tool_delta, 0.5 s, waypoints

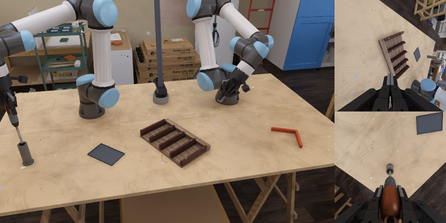R -617 571 923, 2 100 2, 78 -1 -62, 30. L 270 626 1134, -58 79 -23, -73 -62 -29, 0. Camera 1615, 1 53 85, 100 -1 0

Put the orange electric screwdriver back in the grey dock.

R497499564500499499490 L500500500
